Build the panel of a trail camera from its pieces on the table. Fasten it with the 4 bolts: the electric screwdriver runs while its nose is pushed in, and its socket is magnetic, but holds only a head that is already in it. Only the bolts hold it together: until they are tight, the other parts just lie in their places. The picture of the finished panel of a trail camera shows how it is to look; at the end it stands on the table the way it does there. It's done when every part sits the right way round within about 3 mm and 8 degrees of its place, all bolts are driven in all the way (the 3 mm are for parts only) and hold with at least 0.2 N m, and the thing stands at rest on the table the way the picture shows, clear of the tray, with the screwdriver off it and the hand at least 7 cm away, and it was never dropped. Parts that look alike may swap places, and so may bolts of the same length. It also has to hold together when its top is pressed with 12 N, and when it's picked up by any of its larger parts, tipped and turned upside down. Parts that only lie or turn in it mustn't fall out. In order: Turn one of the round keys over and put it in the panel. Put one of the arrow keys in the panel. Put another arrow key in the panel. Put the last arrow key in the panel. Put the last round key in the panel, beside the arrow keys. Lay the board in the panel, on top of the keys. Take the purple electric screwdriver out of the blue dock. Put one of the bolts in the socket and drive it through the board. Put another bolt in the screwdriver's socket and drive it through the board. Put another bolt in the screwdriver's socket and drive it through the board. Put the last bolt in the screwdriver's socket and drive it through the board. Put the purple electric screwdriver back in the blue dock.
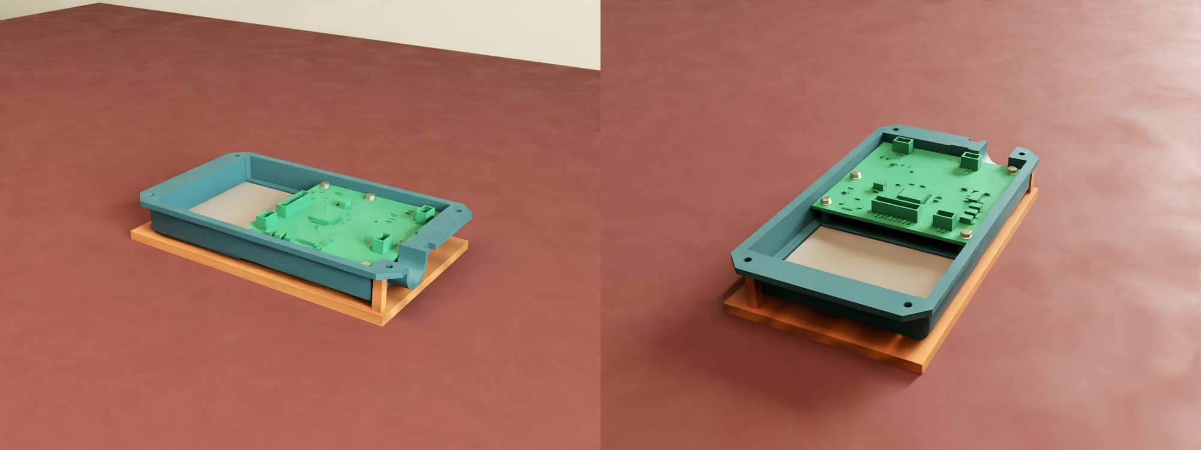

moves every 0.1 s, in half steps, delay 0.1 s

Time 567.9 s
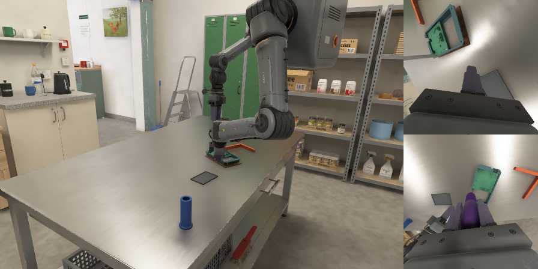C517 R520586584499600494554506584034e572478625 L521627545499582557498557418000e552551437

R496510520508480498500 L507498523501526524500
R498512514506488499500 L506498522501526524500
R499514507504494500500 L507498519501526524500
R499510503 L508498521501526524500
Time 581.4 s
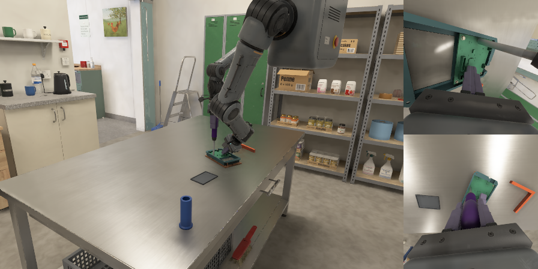C517 R519597588501600500541500591034e567483620 L533636596466575556459434563000e521551495

R502506499
hold
hold
R500508500
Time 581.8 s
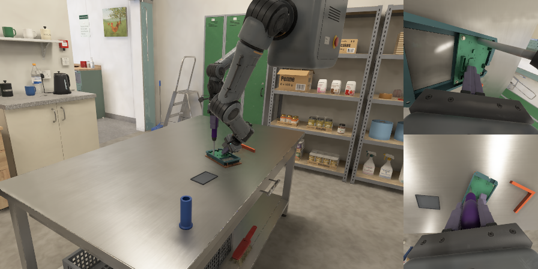C517 R519598588501600500541500591034e567483620 L533636596466575556459434563000e521551495

hold
hold
hold
hold
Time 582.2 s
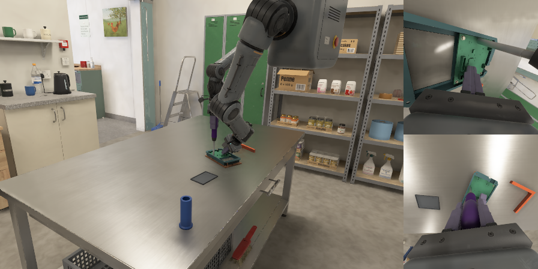C517 R519598588501600500541500591034e567484620 L533636596466575556459434563000e521551495

R500508500
hold
hold
hold
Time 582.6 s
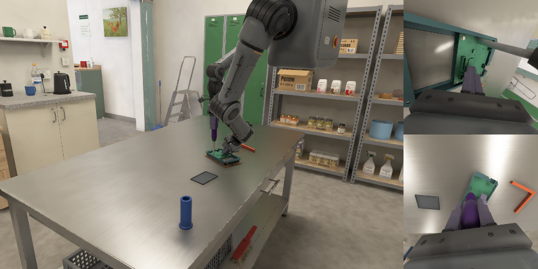C517 R519598588501600500541500591034e567484620 L533636596466575556459434563000e521551495

hold
R502508499
hold
hold
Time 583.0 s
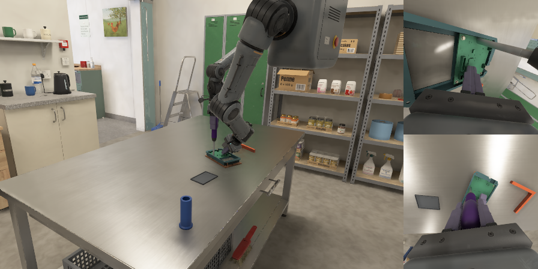C517 R519598588501600500541500591034e567484620 L533636596466575556459434563000e521551495

hold
R500508500
R500508500
hold
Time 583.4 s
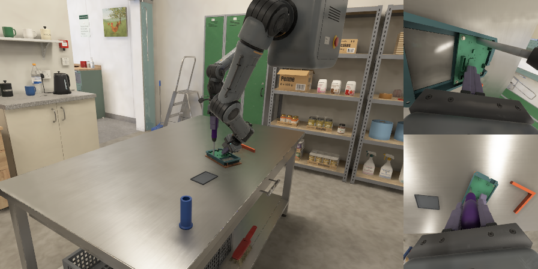C517 R519599588501600500541500591034e567484620 L533636596466575556459434563000e521551495

hold
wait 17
R502504499
R500500500
R500496500
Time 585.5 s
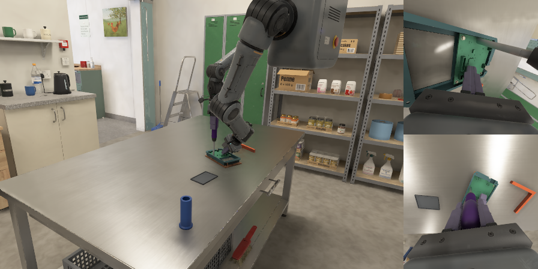C517 R519598588501600500541500591034e567484620 L533636596466575556459434563000e521551495

R500492500
R500486500
R500468500e500474504
R500454500
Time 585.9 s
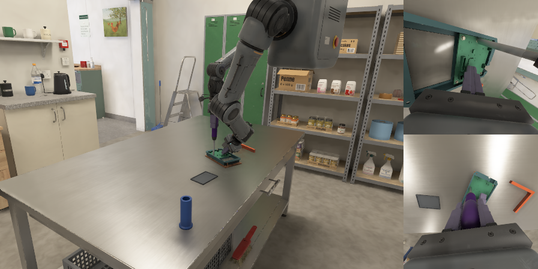C517 R520596588500600500541500591034e568483621 L533636596466575556459434563000e521551495

R498448501
R500448500 L496500497
R500456500 L498496496
R499470498 L498490496e487496500
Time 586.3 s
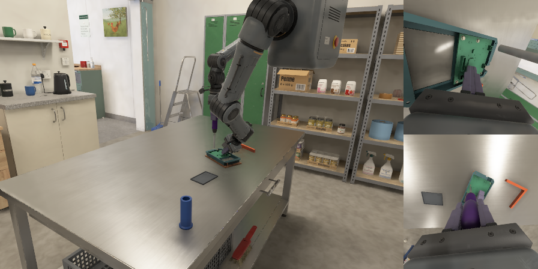C517 R520585588500600500541500591034e569475623 L533636596466575556459434563000e521551495

R499484498 L502474495
L505460491
L510456484
L508456480
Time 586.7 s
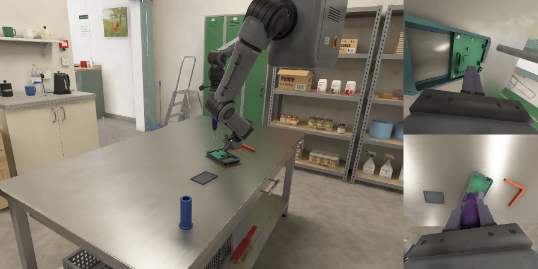C517 R520582588500600500541500591034e569473623 L534629594466576556459435563000e517550493

L506464486
L503476492
L503488496
hold
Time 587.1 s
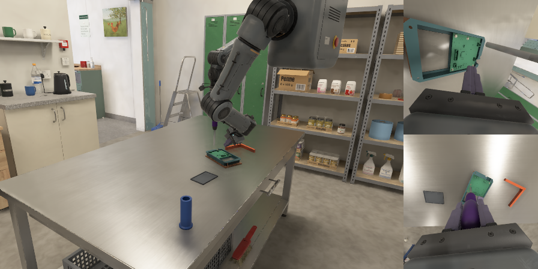C517 R520582588500600500541500591034e569473623 L535622591466576556459435563000e513549491

L500500500
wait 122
R499492503
R499484503
R500472500
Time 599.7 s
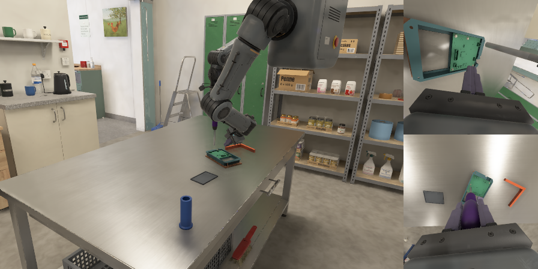C517 R520582588500600500541500591034e569473623 L535622591466576556459435563000e512549490

R500460500
R500452500
R498452501
R500462500
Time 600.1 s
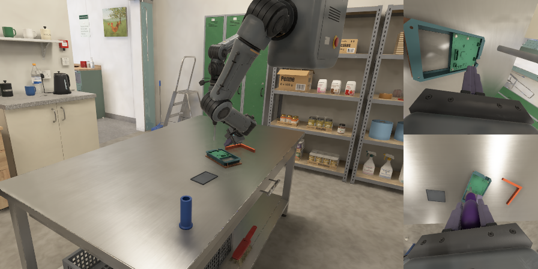C517 R520574588500600500541500591034e571468625 L535622591466576556459435563000e512549490

R500474500
R500486500
R498492501
hold
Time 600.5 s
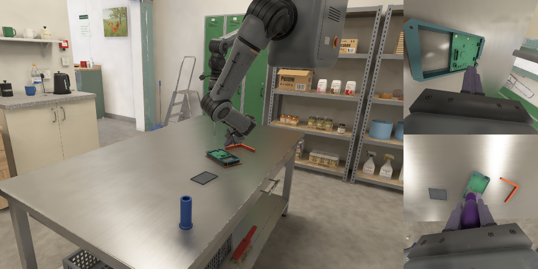C517 R520568588500600500541500591034e572464625 L535622591466576556459435563000e512549490

hold
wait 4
B499502502
B496508509
B492517519
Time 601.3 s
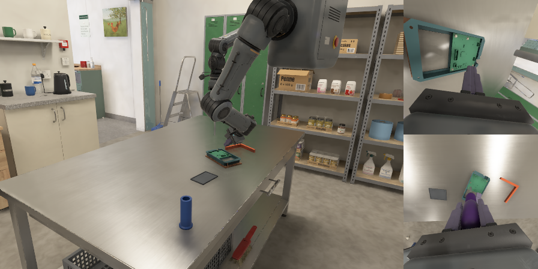C517 R519568588500600500541500591034e572464625 L535622591466576556459434563000e512549490

B487525529
B483533537
B479540545
B475546552
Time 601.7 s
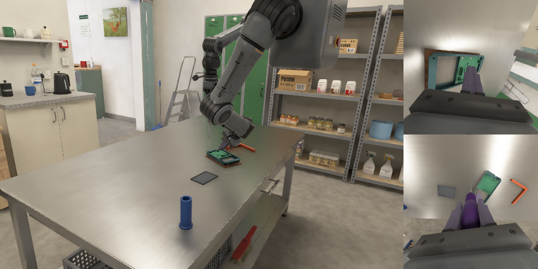C517 R510568570500600500533500594034e559464611 L526622574461576553454435560000e511549472

B472551558
B470554562
B469556565
B468558567
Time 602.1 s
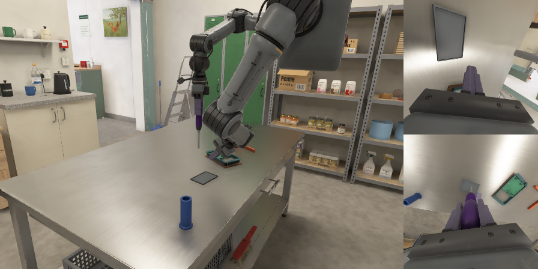C517 R496568529500600500516500599034e537464578 L510622536452576545444435551000e515549433

B468559567
B468557565
L501500502 B470554562
B472550558
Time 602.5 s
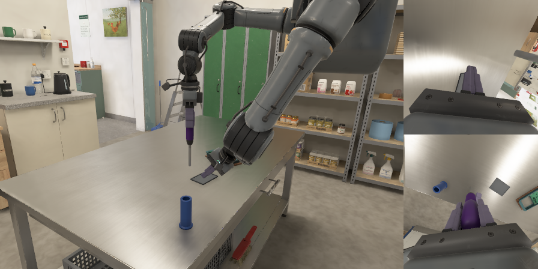C517 R489568479500600500496500600034e519464536 L501622488444576534435435538000e527549389

B475546553
B478540546
B482533538
B487526529
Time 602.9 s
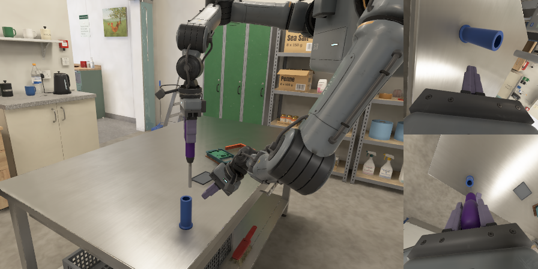C517 R491568438500600500479500598034e511464499 L502622450439576524429435527000e543549356

B492518520
B496509511
hold
hold
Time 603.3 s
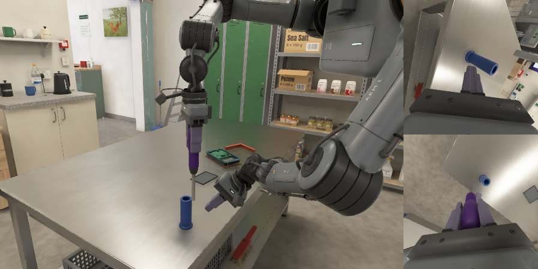C517 R494568422500600500473500596034e510464485 L504622434438576520428435522000e551549343

R499498503
hold
hold
hold
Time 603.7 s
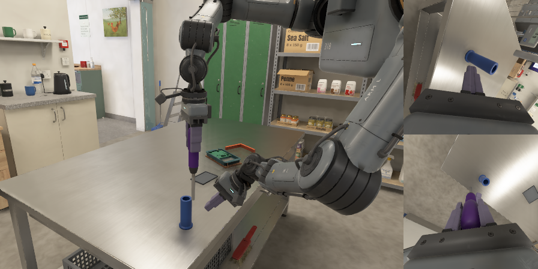C517 R494568423500600500473500596034e510464485 L504622435438576520428435522000e551549344

hold
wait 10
R498498505500498500500 L500500496500500500530
R495498513500496500500 L499498485499500498500
R491498527500492500500 L499496467500500496500
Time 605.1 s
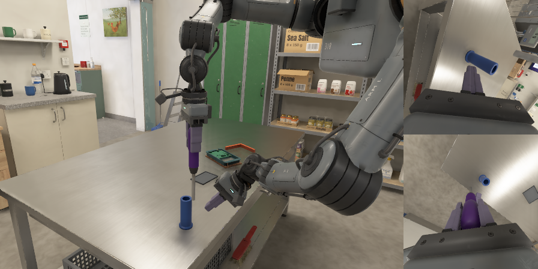C517 R494568423500600500472500596034e510464485 L504622435438576520428435522000e551549343

R485498543500486500500 L499494447500502491500
R481498553500482500500 L498494428499502489500
R481498558500482500500 L497494415498502487500
R483498553500484500500 L498492410497502486500
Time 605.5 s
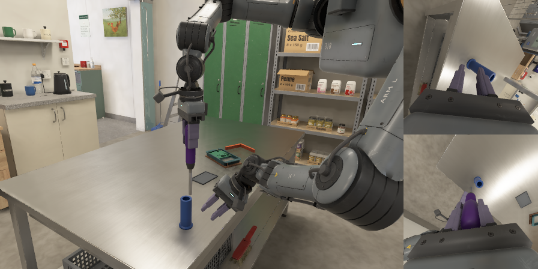C517 R491568432500600500463500593034e511463492 L504621424442579520424439523030e553547331

R487498537500488500500 L499490407497502486500
R493498521 L498490405499502485500
R497498508502498499500 L498490405499502485500
L498490405497502486500
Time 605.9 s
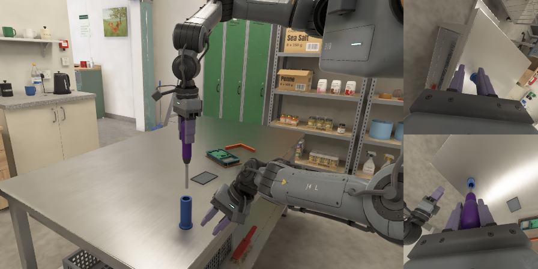C517 R488568441500600500455500589034e513462498 L504619403452585520418448525030e562544312

L498490403497502486500e527470440
L498490403497502486500
L498490405499502485500
L501490406499502485500
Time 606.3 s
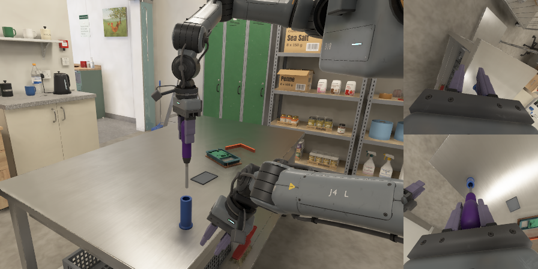C517 R488568441501600501454500589034e513462498 L503617382462590519413458527030e569537299

L500492404497502484500
L498492405497502484500
L497490406499504485500
L498490405499502485500
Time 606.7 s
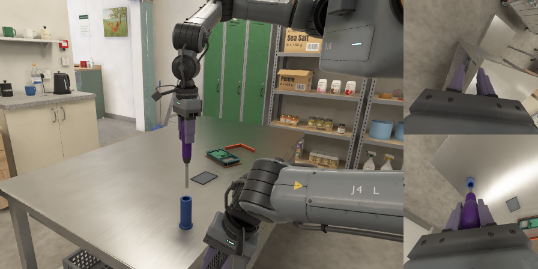C517 R488568441501600501455500589034e513462498 L504615360473594519410468529030e571529289

L500490404497502486500
L499490411497502486500
L500492422498502487500
L497494439499502489500
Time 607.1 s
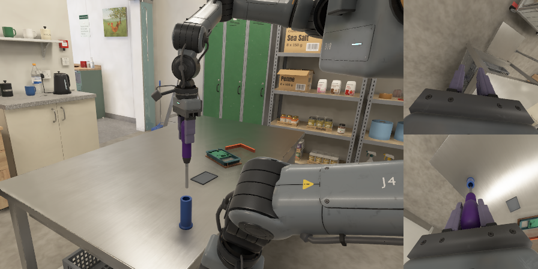C517 R488568441501600501455500589034e513462498 L504613340484597518407479530030e571519281

L500496458
L499498476498500496500
L502500490
hold
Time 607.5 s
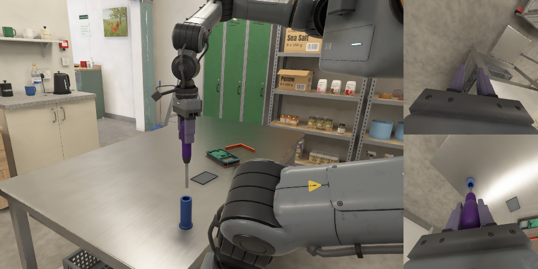C517 R488568441501600501455500589034e513462498 L504611329489598518406484531030e571515279

L498500501
hold
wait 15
R500502500
R497506499
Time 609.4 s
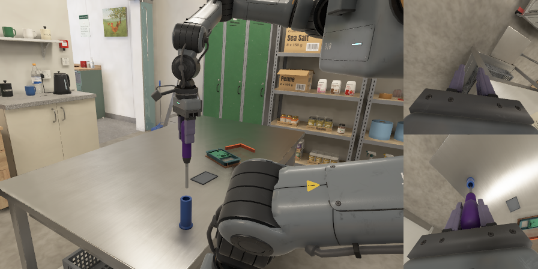C517 R488568441501600501455500589034e513462498 L504611329489598517406484531030e570515279

R497514499
R499522498
R499528498
R499536498
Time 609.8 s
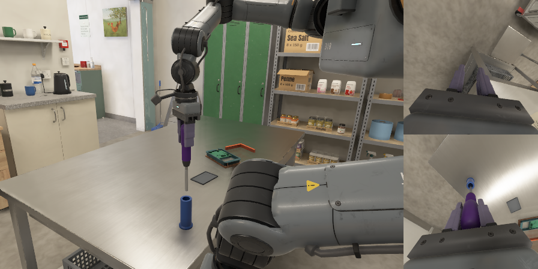C517 R487571441501600501455500589034e512464497 L504611329489598517406484531030e570515279

R499544498
R500552500e495528489
R500558500
R500562500
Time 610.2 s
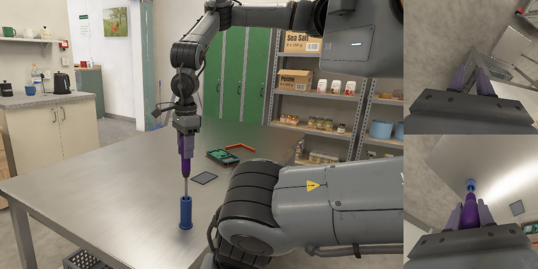C517 R487581441501600501455500589034e511470495 L504612329490598517406484531030e570515279

R500560500
R500554500
R501544502
R500534500
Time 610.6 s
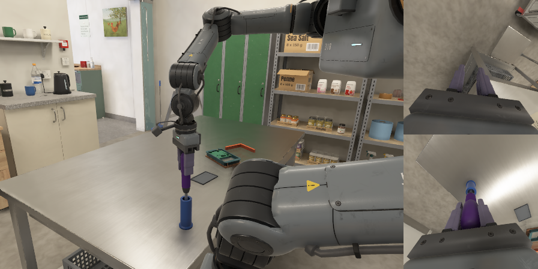C517 R487595441501600501454500589034e511479492 L504611329489598517406484531030e570515279

R500522500e503524501
R498512501
R498506501
Re503508505
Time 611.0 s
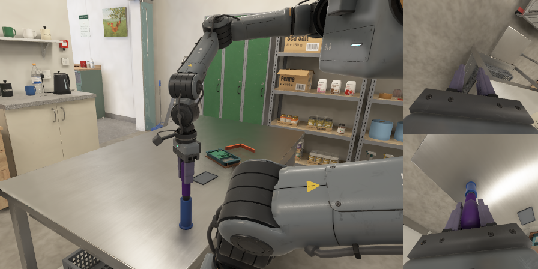C517 R488601441501600501454500589034e511484491 L504612329490598517406484531030e570515279

hold
R500498500498500501500
hold
hold
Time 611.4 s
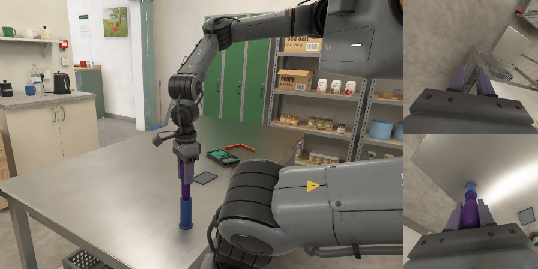C517 R487601441500600500454500589034e511486492 L504611329489598517406484531030e570515279

hold
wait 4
R500500500
R500502500
hold
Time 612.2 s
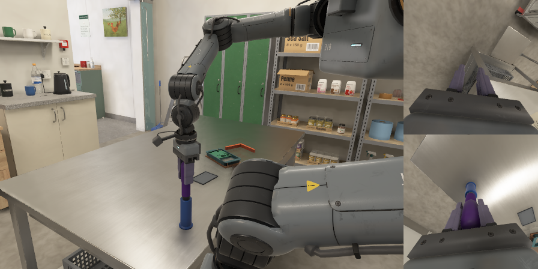C517 R488602441500600500454500589034e511486492 L504611329489598517406484531030e570515279

R497500499
R497502499
hold
R497502499
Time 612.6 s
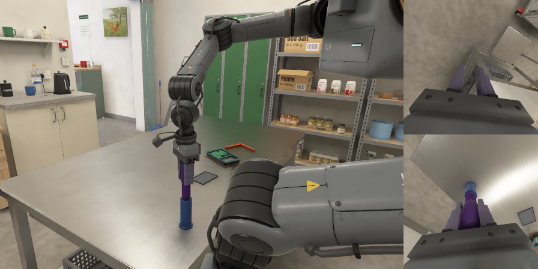C517 R488602441501600501454500589034e511486492 L504612329489598517406484531030e570515279

hold
R499498498
hold
hold
